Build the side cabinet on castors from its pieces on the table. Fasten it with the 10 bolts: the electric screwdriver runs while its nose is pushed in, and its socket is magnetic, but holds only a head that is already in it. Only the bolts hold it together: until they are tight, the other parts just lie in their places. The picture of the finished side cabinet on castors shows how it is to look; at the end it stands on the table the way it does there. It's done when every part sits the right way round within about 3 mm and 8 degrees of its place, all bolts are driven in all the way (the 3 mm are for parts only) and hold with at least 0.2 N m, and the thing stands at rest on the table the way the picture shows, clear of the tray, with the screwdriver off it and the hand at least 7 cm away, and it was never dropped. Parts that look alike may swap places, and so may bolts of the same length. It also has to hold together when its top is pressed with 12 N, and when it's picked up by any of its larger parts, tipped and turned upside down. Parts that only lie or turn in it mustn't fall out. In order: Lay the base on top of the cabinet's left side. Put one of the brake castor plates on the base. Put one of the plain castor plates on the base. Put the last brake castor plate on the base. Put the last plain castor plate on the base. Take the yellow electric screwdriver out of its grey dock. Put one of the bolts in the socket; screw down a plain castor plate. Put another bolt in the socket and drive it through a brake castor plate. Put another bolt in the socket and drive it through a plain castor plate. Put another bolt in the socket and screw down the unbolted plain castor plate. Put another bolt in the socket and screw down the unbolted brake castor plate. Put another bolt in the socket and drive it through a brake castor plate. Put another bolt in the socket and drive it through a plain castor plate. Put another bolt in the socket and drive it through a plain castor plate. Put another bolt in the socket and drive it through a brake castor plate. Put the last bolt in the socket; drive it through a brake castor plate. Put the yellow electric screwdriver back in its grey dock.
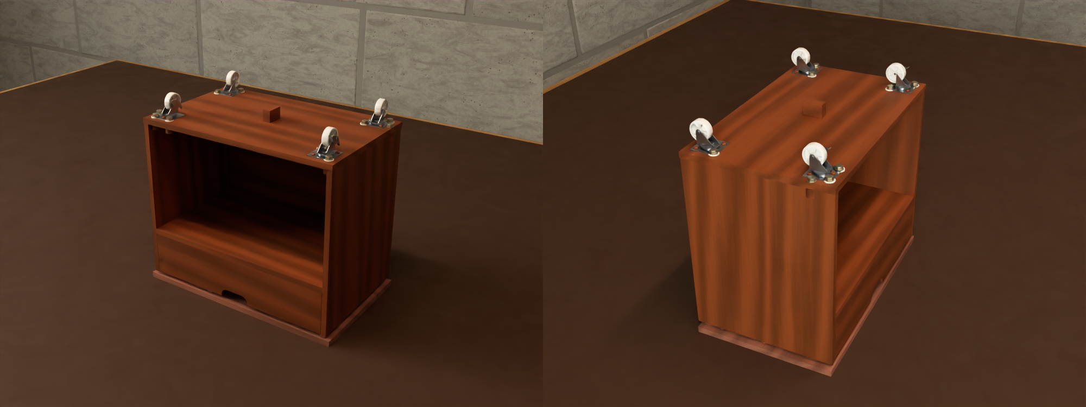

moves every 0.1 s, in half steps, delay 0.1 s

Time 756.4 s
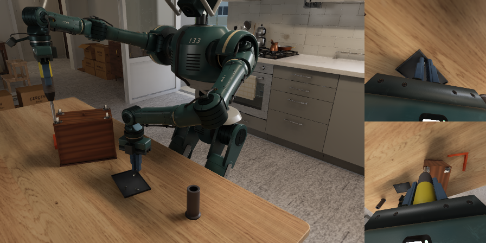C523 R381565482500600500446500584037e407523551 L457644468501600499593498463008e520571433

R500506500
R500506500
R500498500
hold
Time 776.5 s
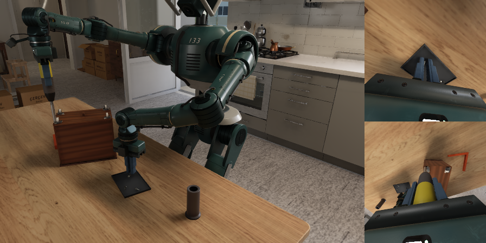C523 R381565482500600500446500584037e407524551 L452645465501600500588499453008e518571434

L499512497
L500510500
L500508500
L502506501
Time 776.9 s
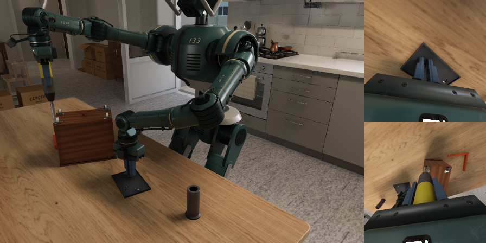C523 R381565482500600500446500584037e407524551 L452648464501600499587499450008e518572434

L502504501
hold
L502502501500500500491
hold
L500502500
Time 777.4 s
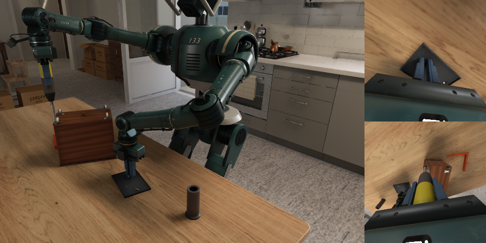C523 R381565482500600500446500584037e407524551 L452648464501600499587499450004e518572434

hold
hold
hold
hold
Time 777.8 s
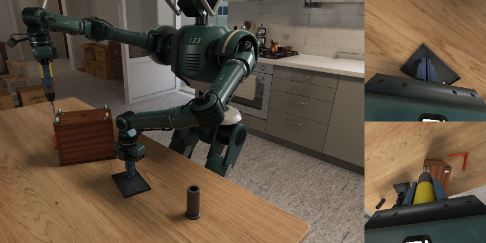C523 R381565482500600500446500584037e407524551 L452648464501600499587499450002e518572434

hold
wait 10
R500494500 L500500500500502500500
R498482499 L500490500502504501500
R503466499 L497476501505510504500
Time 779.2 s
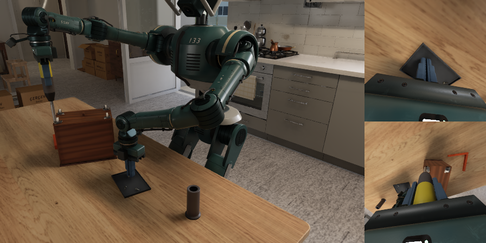C523 R381565482500600500446500584037e407524551 L452648464501600500586499449002e518572434

R523450501 L493464502513526511500
R548442501 L488460504522542518500
R575452497 L483454507527552526500
R593466493 L478450509527558532500
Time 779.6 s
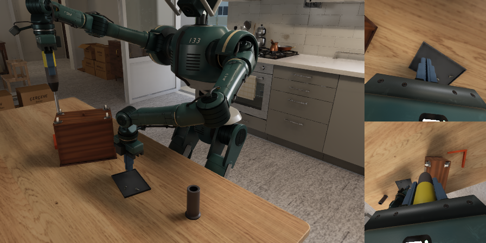C523 R388554482500600500446500584037e408519551 L450640465492599513571514431002e522570431

R599480493 L472450508525560538500
R601492494 L467450504524558542500
R598506497 L465452505520556547500
R589518498 L464454507519554551500
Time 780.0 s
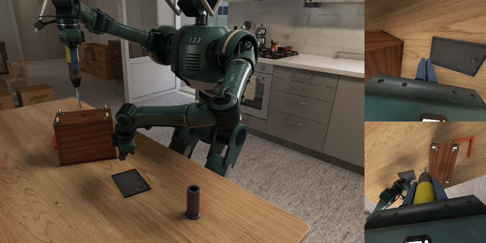C523 R409552480500600500446500584037e409516553 L443629466476589538527544415002e529570428

R559526499 L464452507516550554500
R527532496 L462450506513548557500
R505528497 L461452508510544558500
R500518500 L461454510509542562500
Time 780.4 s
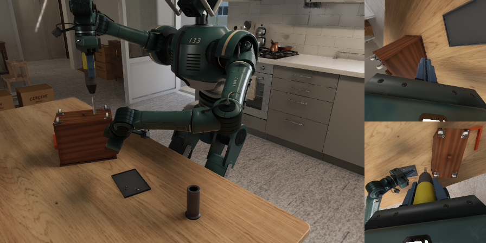C523 R420558480500600500446500584037e408517553 L435618468461570560474554420002e531574430

R500506500 L465454511508538566500
L466454514507532568500
L464456520506528570500
L463460523504524571500
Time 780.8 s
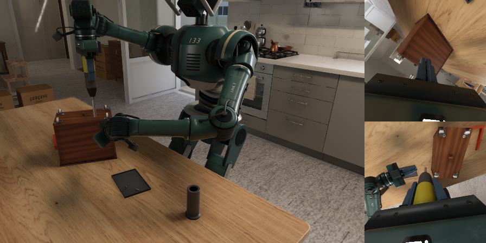C523 R420560480500600500446500584037e408519553 L427608471451543576431535436002e529582435

L466470527502516564500
L474480527502510551500
L478490527501506530500
L484498524501502511500
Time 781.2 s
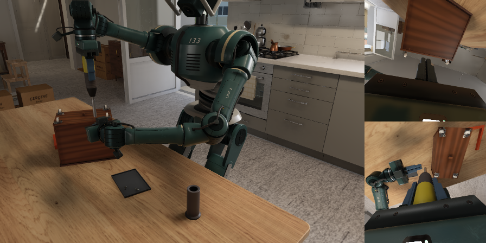C523 R420560480500600500446500584037e408519553 L420602477447519583416503445002e524590443

L491498516
L498500506
hold
hold
hold
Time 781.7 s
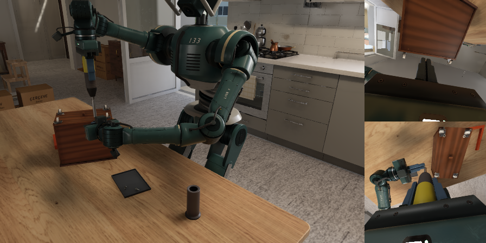C523 R420560480500600500446500584037e408519553 L418602479447518583416501446002e521591445

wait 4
R498498499
R497502497
R497506495
R497508495
R497508495
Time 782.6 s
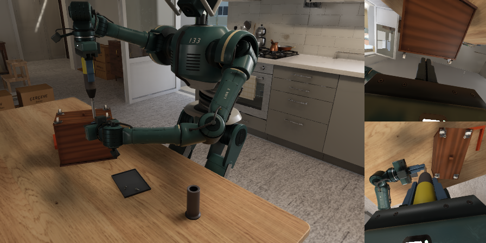C523 R419561479500600500446500584037e408519552 L418602479447518583416501446002e521591445

R499508497
R498508499
R498506499 L500498500
R500506500 L500498500499500502500
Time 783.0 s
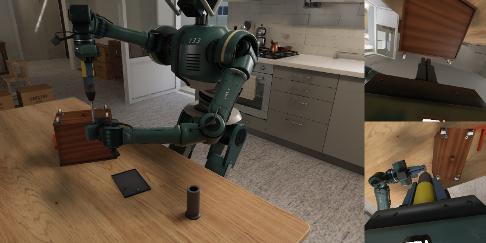C523 R419563478500600500446500584037e407520552 L418602479447518583416501446002e521591445

R502508501 L500496500
R501508503
R499508502
R502510501
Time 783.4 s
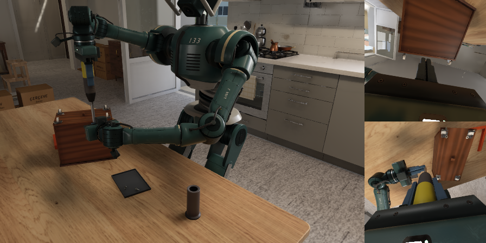C523 R419564478500600500446500584037e407521552 L418603479447518583416500446002e521591445

R502510501
R500510500
R502494501 L500498500500500500500
R502494501
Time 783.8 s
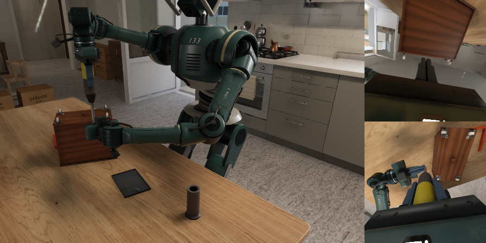C523 R419565478500600500446500584037e407521552 L418603479447519583416500446002e521590445

hold
hold
hold
hold
hold
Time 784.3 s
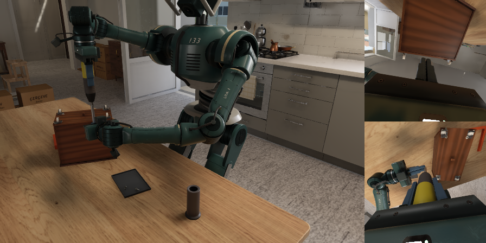C523 R419564478500600500446500584037e407521552 L418603479447519583416501446001e521590445

hold
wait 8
L500500500500500500515
L500500500500500500511
hold
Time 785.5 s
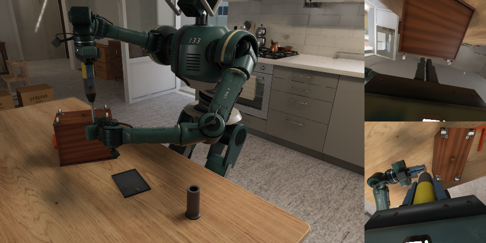C523 R419564479500600500446500584037e407521552 L418603479447519582416501446010e521590445

hold
hold
R500484500 L508500490
R500468500 L514498477496500499500
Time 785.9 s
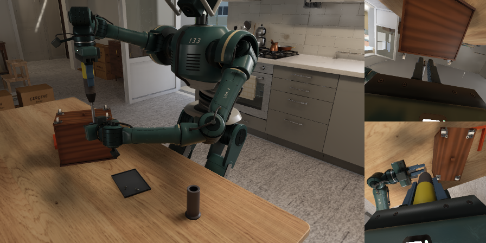C523 R419564478500600500446500584037e407521552 L418603479447519583416501446012e521590445

R504454518 L527506463480502496500
R511446544 L537518451463504492500
R518460567 L547534442448508487500
R524484580 L555550436438510484500
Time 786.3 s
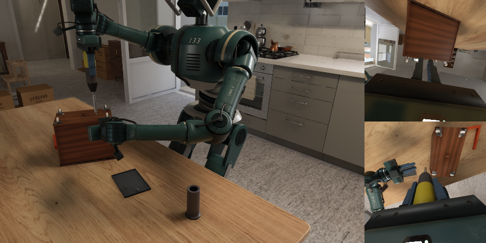C523 R420555485500600500446500584037e407517555 L425605470450537578415494448012e526586439

R518508561 L556562434437512481500
R508522532 L552570437435516478500
R503526511 L552572439436518477500
R499520502 L554570440439518475500
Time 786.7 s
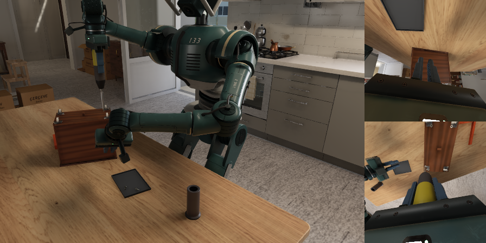C523 R424558496500600500446500584037e404518566 L437620455466577554408485463012e530576431

R501510498 L551572441439520473500
L548574444442522472497
L538570456448520474506
L525562468457516477500
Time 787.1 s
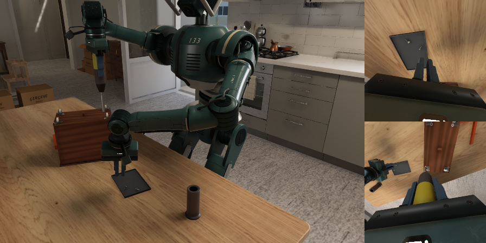C523 R423560495500600500446500584037e403520566 L448636442489598518402492484008e528571429

L513546485472512484500
L506530494486506491500
L503516499
hold
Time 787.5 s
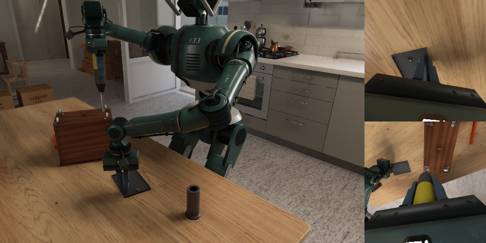C523 R423560495500600500446500584037e403520566 L450645439500600500400500492008e523572431

hold
hold
L500500500
hold
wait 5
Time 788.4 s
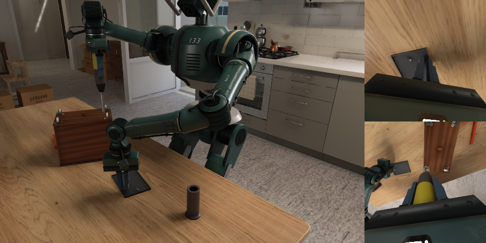C523 R424560495500600500446500584037e403520566 L450645439500600500400500492008e523572432

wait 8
R500498500
R500502500
R500508500
R502508501
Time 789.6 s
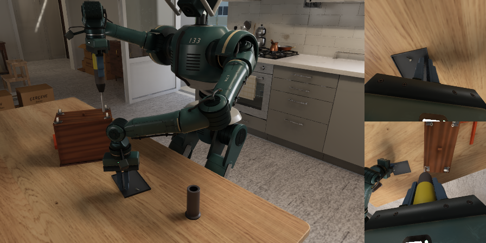C523 R423560495500600500446500584037e403520566 L450645439500600501400500492008e523572432

R502506501
R501506503
R501508503
hold
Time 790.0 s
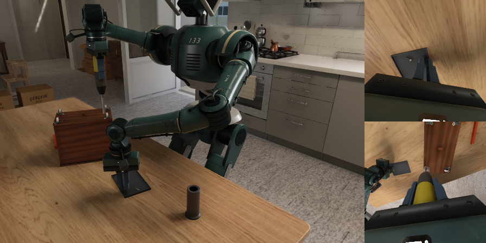C523 R424563496500600500446500584037e403521567 L450645439500600501400500492008e523572432

hold
hold
hold
hold
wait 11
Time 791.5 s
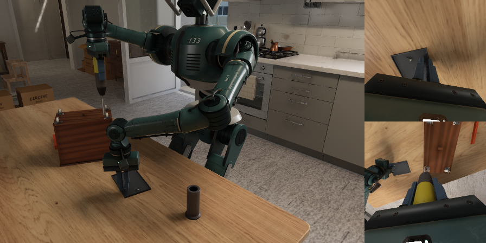C523 R424563496500600500446500584037e402521567 L450645439500600501400500492008e523572432

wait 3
R500498500
R499500502
R499502502
R500504500
R503504499
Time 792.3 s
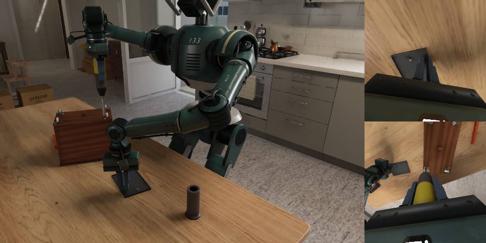C523 R424564496500600500446500584037e402521567 L450645439500600501400500492008e523572432

R500498500
R500498500
hold
hold
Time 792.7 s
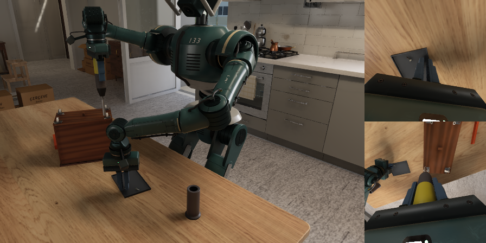C523 R424564496500600500446500584037e402522567 L450645439500600501400500492008e523572432

hold
hold
hold
R503496499
R504492499
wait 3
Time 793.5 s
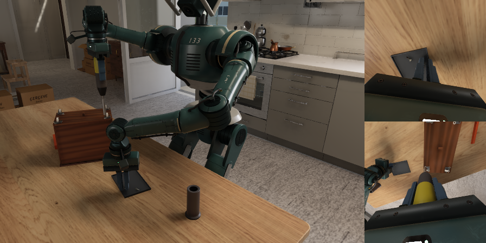C523 R424564496500600500446500584037e402521567 L450645439500600501400500492008e523572432

hold
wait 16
R498498499
R498502499
R500504500
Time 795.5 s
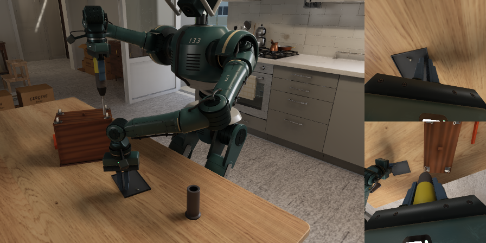C523 R424564496500600500446500584037e402521567 L450645439500600501400500492008e523572432

R501504503
R499504502
R499504502
R500502500
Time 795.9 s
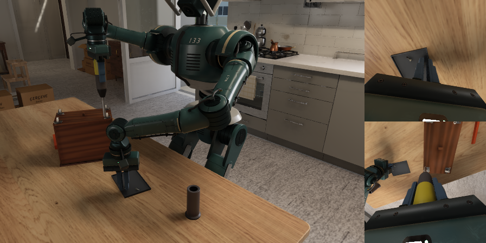C523 R424565496500600500446500584037e402522567 L450645439500600501400500492008e523572432

R500502500
R500504500
R500498500
hold
hold
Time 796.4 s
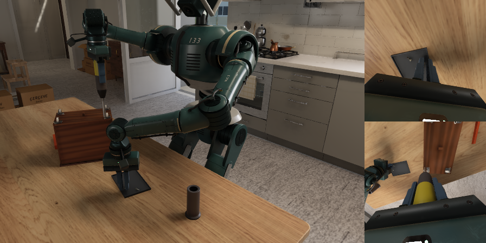C523 R424566496500600500446500584037e402522567 L450645439500600500400500492008e523572432

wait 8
R499498502
R499500504
R497498501
hold
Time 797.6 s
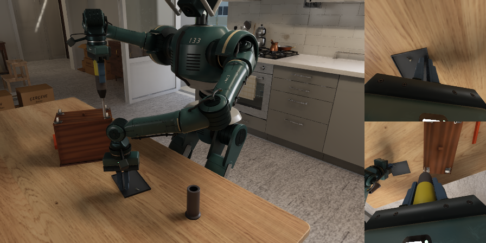C523 R424566496501600499446501584037e402523567 L450645439500600501400500492008e523572432

hold
R502498501
hold
hold
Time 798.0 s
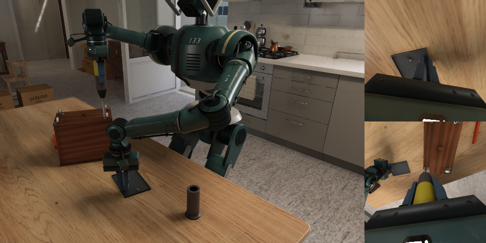C523 R424566496500600500446501584037e402523567 L450645439500600501400500492008e523572432

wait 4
R499502502
R499506502
R499508502
R500510500502502501500
hold
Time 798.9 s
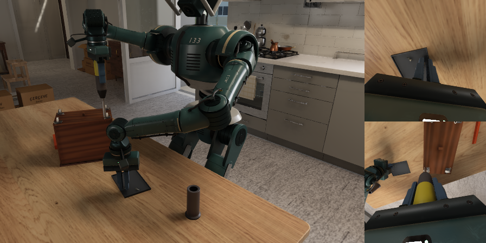C523 R424566496500600499446501584037e402523567 L450645439499600500400500492008e523572432

hold
hold
hold
R499508502
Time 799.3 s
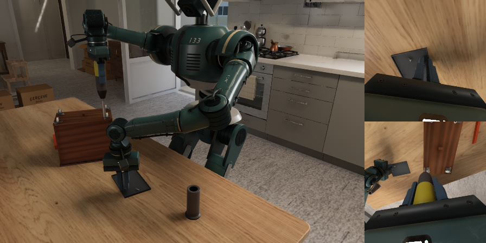C523 R424566496500600499447501585037e402523567 L450645439499600500400500492008e523572432

hold
R499506502502502501500
R499508502
hold
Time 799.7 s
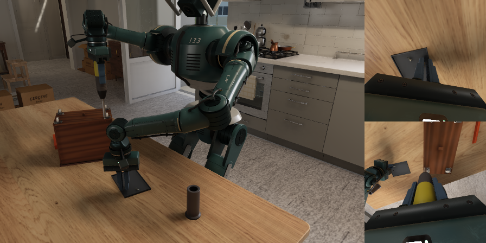C523 R424567496500600499447501585037e402523567 L450645439499600500400500492008e523572432

hold
hold
hold
R499506502502502501500
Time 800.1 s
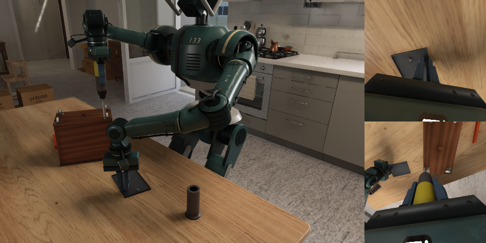C523 R424567496500600499448501585037e402523567 L450645439499600500400500492008e523572432

hold
R497508501
hold
hold
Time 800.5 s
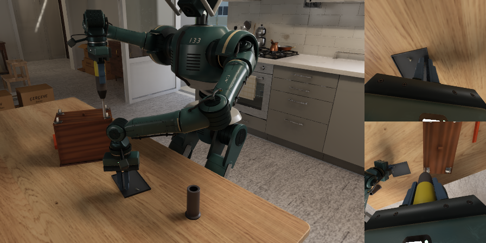C523 R424567496500600499448501586037e402523567 L450645439499600500400500492008e523572432

hold
hold
R499508502502502501500
hold
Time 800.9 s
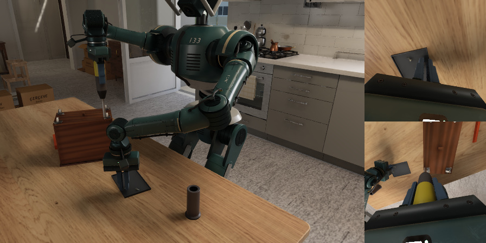C523 R424567496500600499448501586037e402523567 L450645439499600500400500492008e523572432

hold
hold
hold
hold
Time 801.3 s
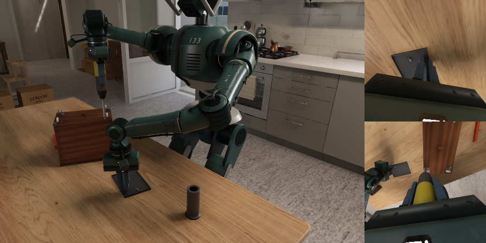C523 R424567496500600499449501586037e402523568 L450645439499600500400500492008e523572432

hold
R499508502502502501500
hold
hold
